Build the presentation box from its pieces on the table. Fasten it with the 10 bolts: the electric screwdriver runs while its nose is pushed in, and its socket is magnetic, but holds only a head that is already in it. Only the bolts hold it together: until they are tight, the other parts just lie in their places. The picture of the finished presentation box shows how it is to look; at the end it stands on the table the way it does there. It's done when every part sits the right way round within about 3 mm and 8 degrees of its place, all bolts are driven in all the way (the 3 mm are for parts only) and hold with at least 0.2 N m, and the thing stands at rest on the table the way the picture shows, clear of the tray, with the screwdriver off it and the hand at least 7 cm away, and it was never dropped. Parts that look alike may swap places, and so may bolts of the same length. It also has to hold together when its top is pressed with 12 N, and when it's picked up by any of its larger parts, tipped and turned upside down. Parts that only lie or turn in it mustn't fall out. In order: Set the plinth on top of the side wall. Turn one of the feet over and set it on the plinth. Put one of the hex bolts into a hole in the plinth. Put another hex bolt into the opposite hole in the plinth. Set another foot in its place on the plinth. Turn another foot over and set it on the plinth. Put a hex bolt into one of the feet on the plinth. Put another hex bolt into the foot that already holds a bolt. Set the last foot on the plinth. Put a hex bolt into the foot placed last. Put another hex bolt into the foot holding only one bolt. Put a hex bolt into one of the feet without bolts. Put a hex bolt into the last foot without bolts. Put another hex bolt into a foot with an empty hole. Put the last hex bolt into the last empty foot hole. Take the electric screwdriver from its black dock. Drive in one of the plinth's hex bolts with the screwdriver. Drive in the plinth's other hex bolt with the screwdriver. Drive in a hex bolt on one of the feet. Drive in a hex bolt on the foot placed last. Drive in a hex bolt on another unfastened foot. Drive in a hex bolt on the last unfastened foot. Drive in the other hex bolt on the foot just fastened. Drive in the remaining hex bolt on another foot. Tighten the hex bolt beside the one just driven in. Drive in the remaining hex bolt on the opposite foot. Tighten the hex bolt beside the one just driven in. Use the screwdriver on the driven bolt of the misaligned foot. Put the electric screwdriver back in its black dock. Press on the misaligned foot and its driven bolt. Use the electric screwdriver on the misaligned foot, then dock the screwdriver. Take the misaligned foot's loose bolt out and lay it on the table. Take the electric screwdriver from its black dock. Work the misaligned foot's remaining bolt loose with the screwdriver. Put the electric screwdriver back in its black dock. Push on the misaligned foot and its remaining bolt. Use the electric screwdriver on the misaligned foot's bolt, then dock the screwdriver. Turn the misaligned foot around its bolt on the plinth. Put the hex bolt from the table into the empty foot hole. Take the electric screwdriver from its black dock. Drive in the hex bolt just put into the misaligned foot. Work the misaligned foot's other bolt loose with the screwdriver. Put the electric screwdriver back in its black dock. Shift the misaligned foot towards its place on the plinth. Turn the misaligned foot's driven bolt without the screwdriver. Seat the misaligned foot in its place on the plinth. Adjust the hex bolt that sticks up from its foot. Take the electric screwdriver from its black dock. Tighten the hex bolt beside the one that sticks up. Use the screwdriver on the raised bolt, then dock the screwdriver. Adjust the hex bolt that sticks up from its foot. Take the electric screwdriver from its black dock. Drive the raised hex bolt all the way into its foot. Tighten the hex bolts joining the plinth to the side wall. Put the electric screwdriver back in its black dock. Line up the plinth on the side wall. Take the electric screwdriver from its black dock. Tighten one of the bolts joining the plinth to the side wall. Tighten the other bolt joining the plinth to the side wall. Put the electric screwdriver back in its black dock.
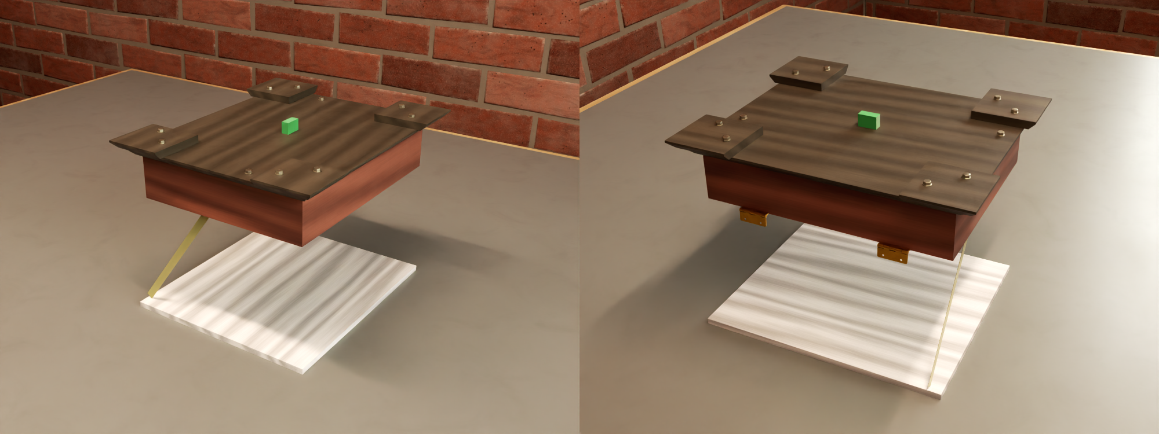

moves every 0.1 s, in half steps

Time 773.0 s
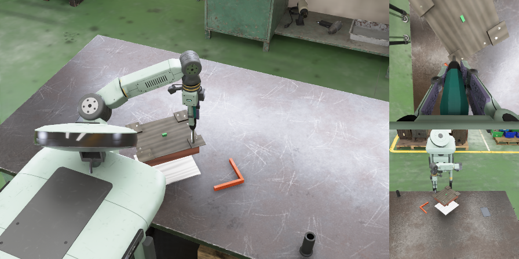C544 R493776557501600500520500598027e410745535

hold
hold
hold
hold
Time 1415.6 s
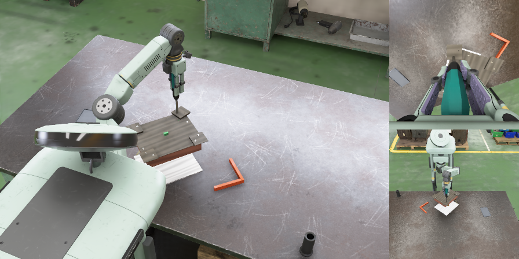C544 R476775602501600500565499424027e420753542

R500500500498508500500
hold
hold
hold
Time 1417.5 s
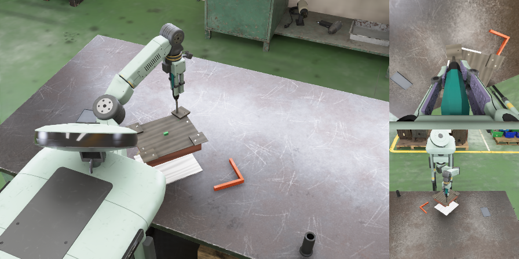C544 R476775602502600499562499422027e420753542

hold
hold
hold
hold
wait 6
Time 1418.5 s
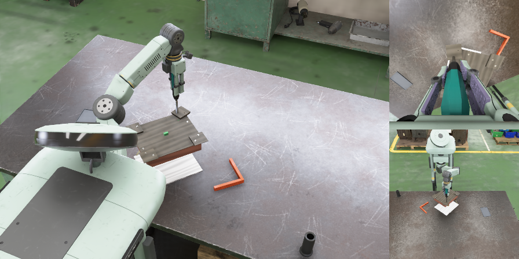C544 R476775602501600499562499422027e420753542

hold
hold
hold
hold
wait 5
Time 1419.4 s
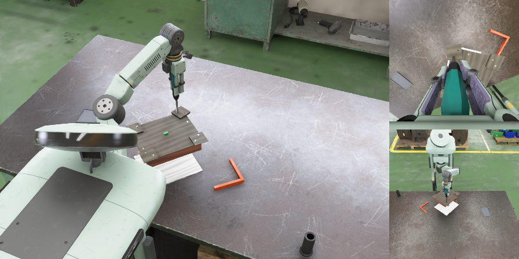C544 R476775602501600499562499422027e420753542

hold
hold
hold
hold
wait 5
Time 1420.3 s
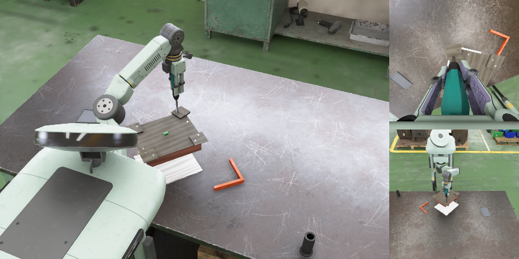C544 R476775602501600499562499422027e420753542

hold
hold
hold
hold
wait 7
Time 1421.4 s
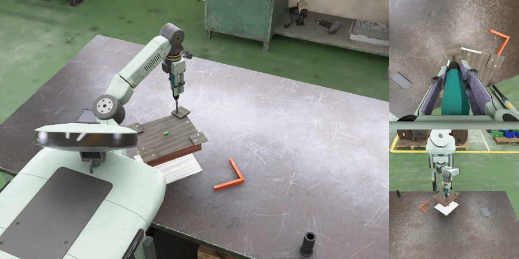C544 R476775602501600499562499422027e420753542

hold
hold
R500498498500478500500
R500498500500434500500
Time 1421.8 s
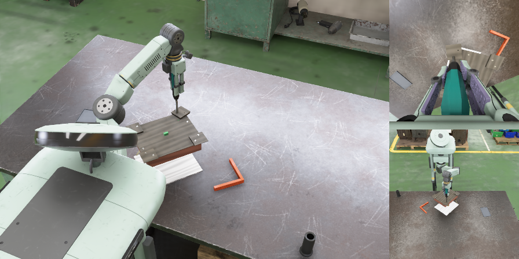C544 R476775602501600500566499425027e420753541

R498498500498400500500
R498498500498386498500
R500498498500382500500e495496497
R500498498500384500500
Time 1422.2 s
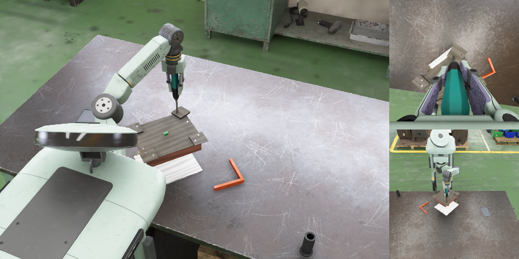C544 R476775602502600500598498481027e419751541

R500498500498404500500
R500498500498448498500
hold
R500498498500498500500
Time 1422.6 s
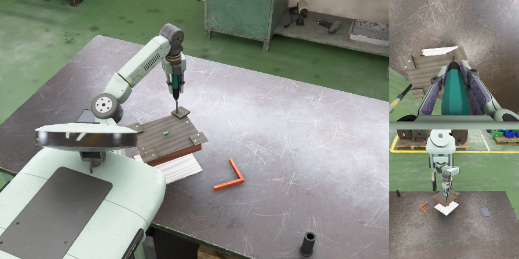C544 R475775602501600501594499535027e419750540

hold
hold
hold
hold
hold
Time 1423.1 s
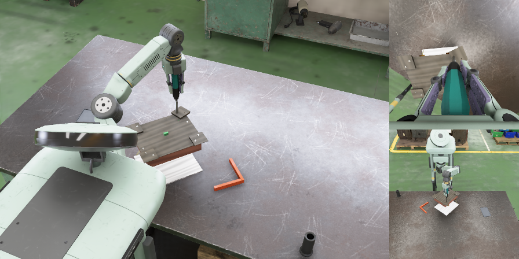C544 R475775602501600501594499535027e419750540

hold
hold
hold
hold
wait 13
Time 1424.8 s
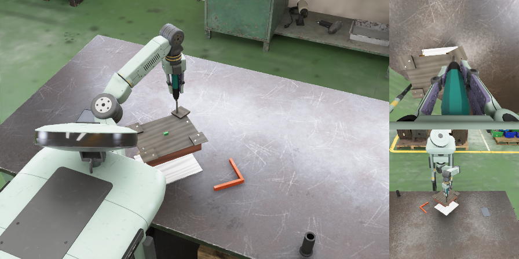C544 R475775602501600501594499535027e419750540

hold
hold
hold
hold
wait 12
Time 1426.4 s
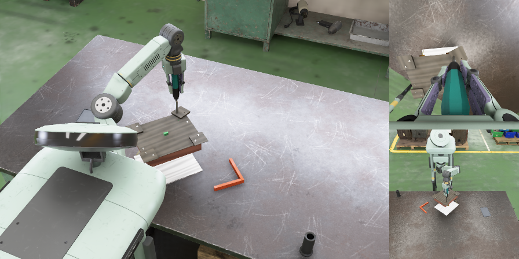C544 R475775602501600501594499535027e419750540

hold
hold
hold
hold
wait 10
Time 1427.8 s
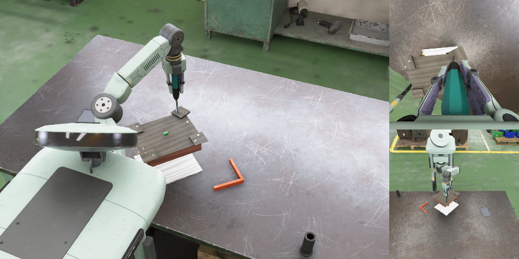C544 R475775602501600501594499535027e419750540

hold
hold
hold
hold
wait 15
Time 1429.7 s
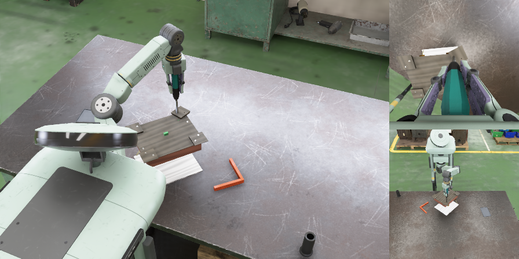C544 R475775602501600501594499535027e419750540

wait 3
R500496500
R500492500
R502490498
R502488498
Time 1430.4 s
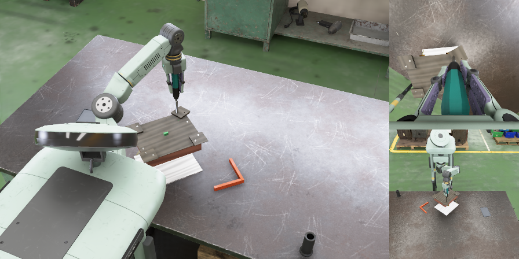C544 R476774602501600500594499535027e420750540

R500490500
hold
hold
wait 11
R502498498
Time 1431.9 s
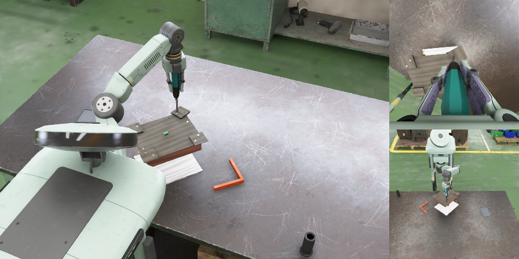C544 R476773602501600501594499535027e420749540

R505494493500504500500
R515492483500510500500
R532490464500518500500
R549492445500526500500
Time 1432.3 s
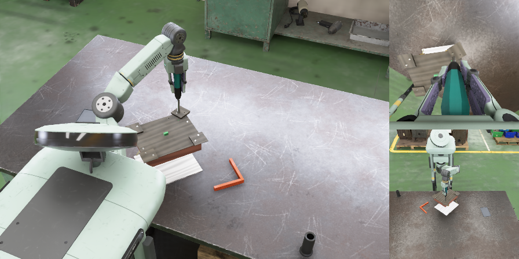C544 R479772599501600501596499529027e420749540

R565496428500528500500
R572498421500526498500
R575500418498524498500
R574498420498520498500
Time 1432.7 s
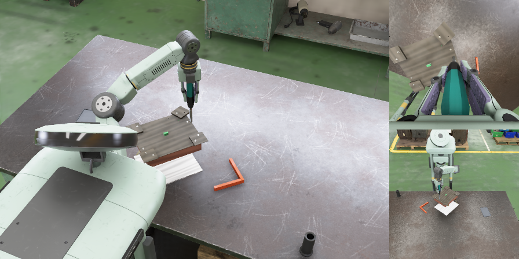C544 R493772583501600501599498510027e421748539

R577498418498518500500
R573498418498516500500
R575498416500516500500
R573500418500514498500
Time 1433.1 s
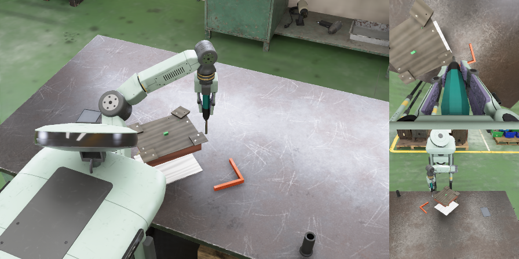C544 R508772566501600500600499498027e428746540

R571504419500514498500
R570512421498512500500
R574522420498512500500
R572530423498512500500
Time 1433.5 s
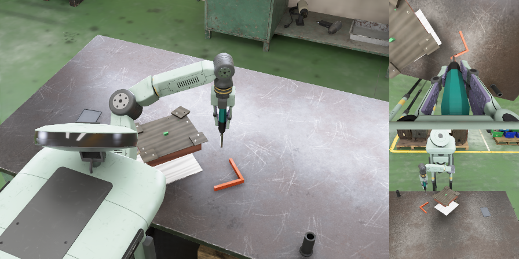C544 R521774551501600500599499490027e438745540

R572534421500512498500e556512505
R570532423500512498500
R572532423500512498500
R572530425500514500500
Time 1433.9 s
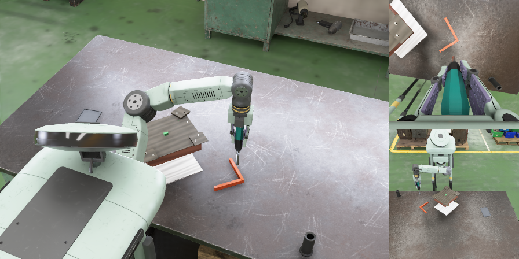C544 R536781535501600499598499481027e450747539

R572524425500514498500
R572518423500512498500
R572514421500512498500
R573512418500514500500
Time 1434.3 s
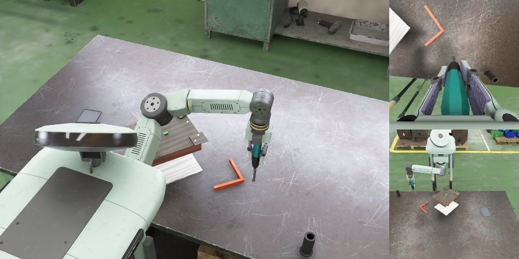C544 R552787516501600499596499471027e466747536

R573512418500514500500
R572512421500514498500
R571514419500514498500
R573514418500516498500
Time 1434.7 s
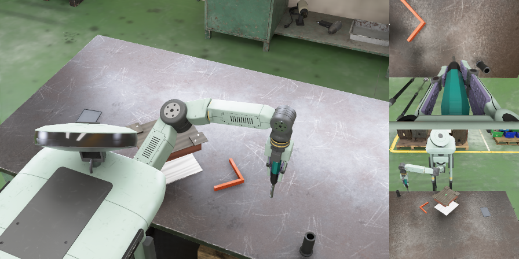C544 R565789502501600499593499463027e483748528

R574512420500516498500
R574512420500518498500
R574512420500520498500
R572512421500524498500
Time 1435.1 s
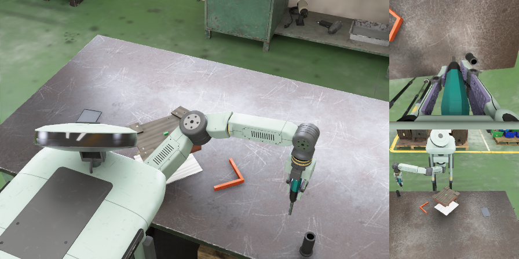C544 R582793482501600498586499450027e499751515

R567510428500528498500
R558508437500530498500
R545508454502530498500
R529506469502526498500
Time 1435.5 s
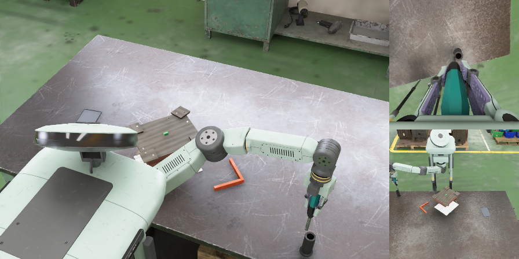C544 R594795469500600499575499433027e511755501

R517502483502518498500
R511498492502510500500
R506498497
R502498498500502500500
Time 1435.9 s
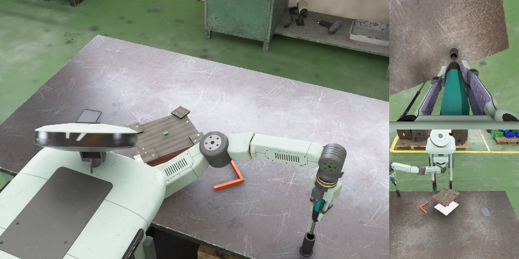C544 R597796466501600500568499427027e514756497

hold
hold
hold
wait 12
R500502500
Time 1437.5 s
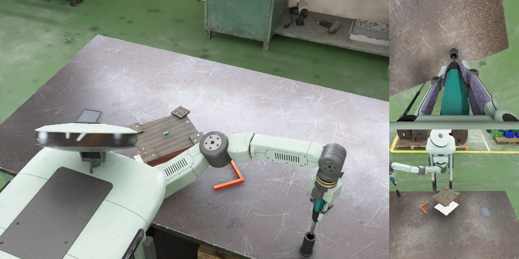C544 R597796466501600499568499427027e513756497

R500506500
R498514500
R498522498
R498532498
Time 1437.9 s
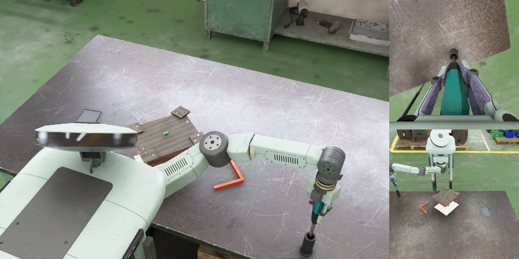C544 R597800466501600499568499427027e513757498

R500540498
R500546500
R500550500
R500550500
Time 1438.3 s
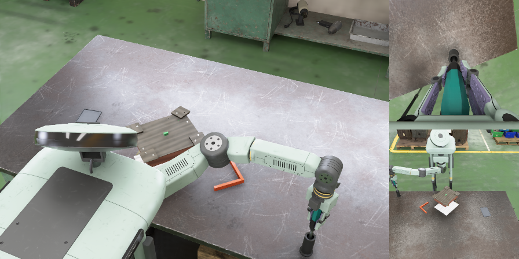C544 R597810466501600500568499427027e513761501

R500546500
R500542500
R500534500
R500522500
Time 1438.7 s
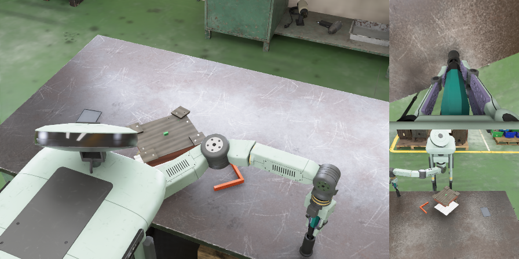C544 R597818466501600499568499427027e514765503

R498512500
hold
R500500500
hold
hold
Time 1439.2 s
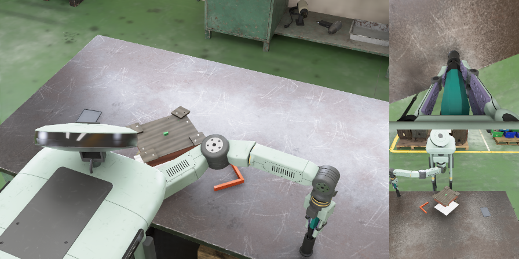C544 R597819466501600499568499427027e514766504

hold
R500500500
R500502500
R500506500
R500508500
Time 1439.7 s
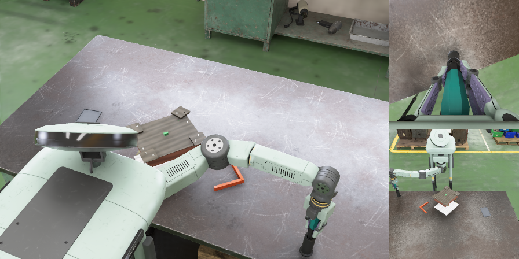C544 R597821466501600499568499427027e514766504

R500508500
R500508500
R500508500
R500508500
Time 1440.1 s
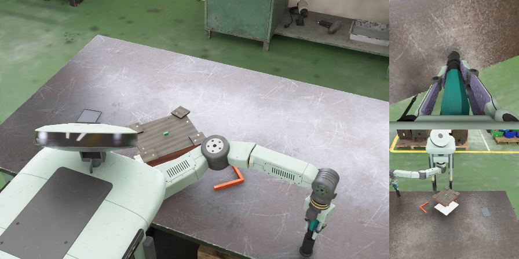C544 R597823466501600499568499427027e514767504

R500506500
hold
R500498500
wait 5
R500500500500500500517
hold
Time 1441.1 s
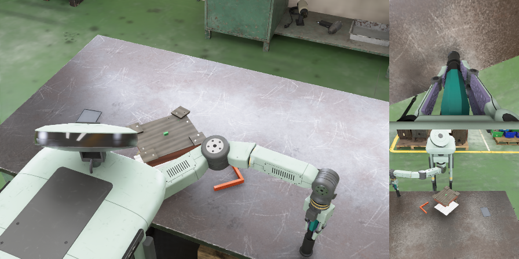C544 R597823466501600499568499427027e514767504

hold
hold
hold
R500496500
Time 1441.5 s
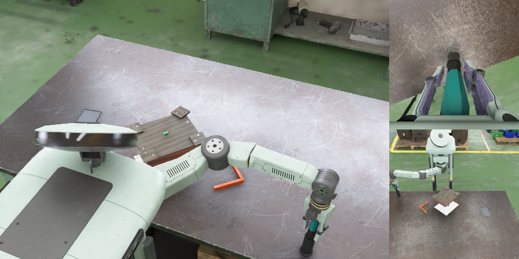C544 R597823466501600499568499427044e514767504

R500488500
R500472498
R500456498
R500444500
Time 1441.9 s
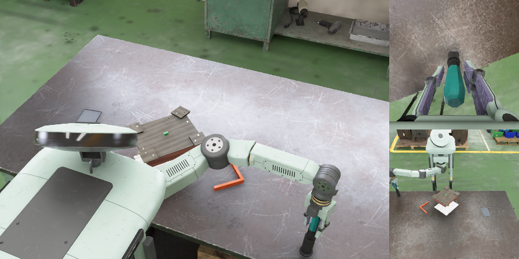C544 R597816466501600499568499427044e514765503

R500436502
R500430500
R500428500
R498434500
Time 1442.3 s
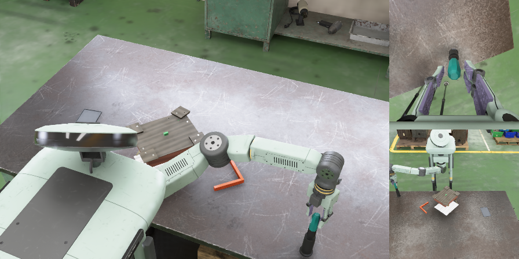C544 R597802466501600499568499427044e513759500

R498442500
R500456500
R500470500
R500486500
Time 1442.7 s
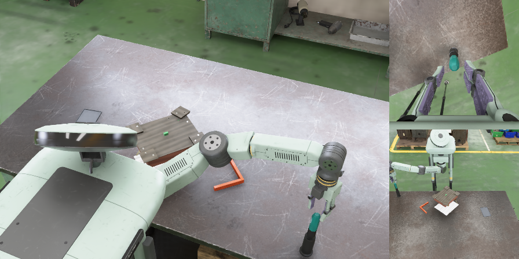C544 R597794466501600499568499427044e513755496

hold
hold
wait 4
R497500505500502500528
R490500512500504500500
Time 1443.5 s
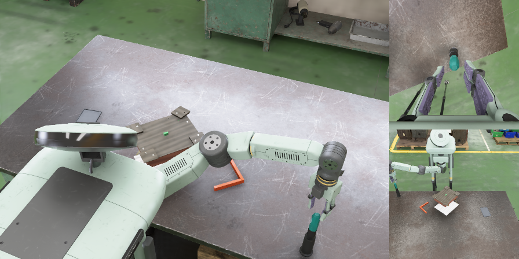C544 R596794466501600499568499426044e513755496

R480500526500506500500
R466500540500512500500
R451502557498518500500
R441502569498522498500
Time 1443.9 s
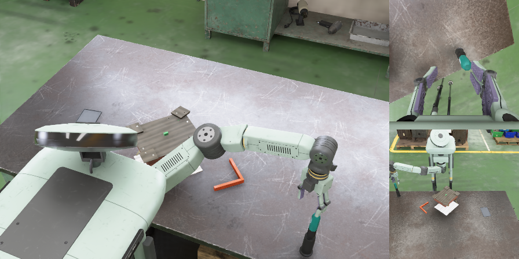C544 R590794474501600499561499421072e507754506

R433502581498524500500
R429502581500524500500
R429504581500526500500
R430504579500526502500
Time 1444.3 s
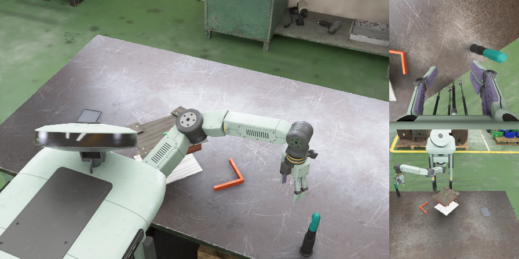C544 R576794491503600499546498411072e492753524

R433502581498524502500
R431502581498524502500
R429502583498526500500
R429502581500526500500
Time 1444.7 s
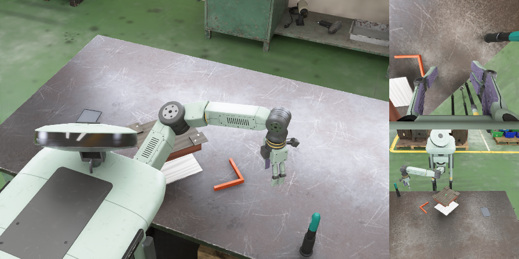C544 R562795507502600497530497405072e477755535

R429502581500524500500
R430502579500524502500
R433502581500524502500
R433502581500524500500e431524526
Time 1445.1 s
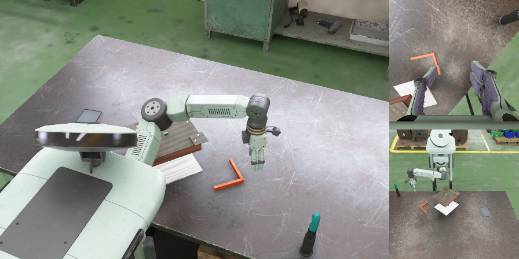C544 R548795524502600497512497401072e461758542

R429502583500524500500
R432504579500524500500e430512516
R433504581500524500500e428492506
R431504581500526500500
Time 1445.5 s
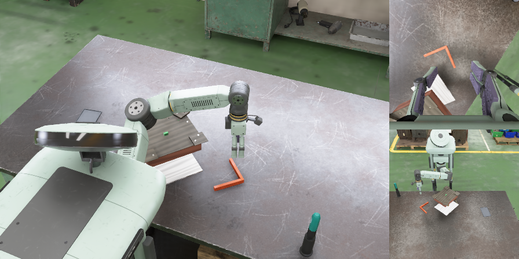C544 R533796541503600496495496400072e445761546

R431504581500526500500
R431504581500524500500e437504501
R431504581500524500500e438488494
R429504581500526500500
